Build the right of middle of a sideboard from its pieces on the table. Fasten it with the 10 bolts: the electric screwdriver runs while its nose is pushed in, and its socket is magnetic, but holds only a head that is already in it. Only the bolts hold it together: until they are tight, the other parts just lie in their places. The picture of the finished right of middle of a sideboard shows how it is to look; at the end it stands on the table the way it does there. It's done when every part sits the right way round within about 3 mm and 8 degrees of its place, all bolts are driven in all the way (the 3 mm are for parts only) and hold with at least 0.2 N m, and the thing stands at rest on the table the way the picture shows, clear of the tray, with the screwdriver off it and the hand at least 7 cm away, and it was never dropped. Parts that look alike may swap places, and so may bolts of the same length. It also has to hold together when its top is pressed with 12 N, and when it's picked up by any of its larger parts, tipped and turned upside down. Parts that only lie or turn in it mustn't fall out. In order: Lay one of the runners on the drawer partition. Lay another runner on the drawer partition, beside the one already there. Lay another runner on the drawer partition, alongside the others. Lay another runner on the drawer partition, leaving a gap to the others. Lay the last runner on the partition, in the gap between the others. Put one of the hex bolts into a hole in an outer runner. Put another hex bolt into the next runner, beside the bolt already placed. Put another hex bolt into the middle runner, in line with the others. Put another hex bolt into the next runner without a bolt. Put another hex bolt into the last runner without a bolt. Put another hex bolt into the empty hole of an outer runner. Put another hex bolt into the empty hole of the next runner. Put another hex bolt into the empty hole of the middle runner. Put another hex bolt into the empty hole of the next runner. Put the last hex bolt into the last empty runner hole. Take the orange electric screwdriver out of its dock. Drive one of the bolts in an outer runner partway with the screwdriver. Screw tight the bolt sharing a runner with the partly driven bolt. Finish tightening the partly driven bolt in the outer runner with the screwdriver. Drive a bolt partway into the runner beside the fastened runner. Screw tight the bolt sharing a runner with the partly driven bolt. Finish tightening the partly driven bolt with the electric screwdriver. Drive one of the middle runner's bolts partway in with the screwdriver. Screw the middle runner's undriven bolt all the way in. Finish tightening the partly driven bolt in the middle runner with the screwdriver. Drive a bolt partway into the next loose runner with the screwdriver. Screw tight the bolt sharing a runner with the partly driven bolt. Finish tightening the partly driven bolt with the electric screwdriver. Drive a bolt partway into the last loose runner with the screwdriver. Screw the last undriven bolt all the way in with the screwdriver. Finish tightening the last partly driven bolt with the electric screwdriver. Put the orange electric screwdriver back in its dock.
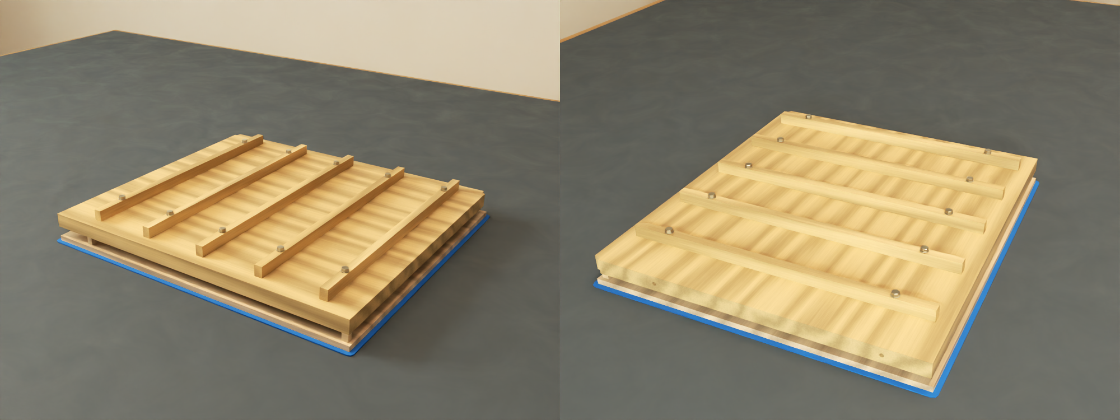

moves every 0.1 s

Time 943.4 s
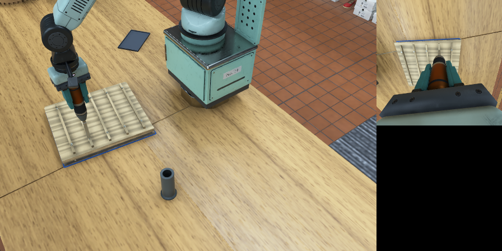C547 R420683445500600500418500443035e476570468

hold
hold
hold
hold
hold
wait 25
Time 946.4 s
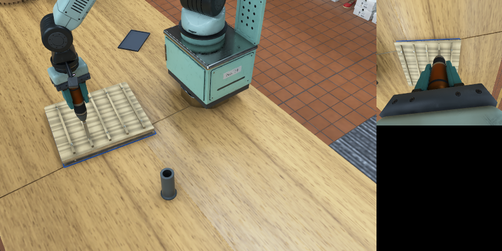C547 R420683444500600500418500443035e476570468

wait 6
R500500500
R500501499
R500501499
R500502500
R500504500
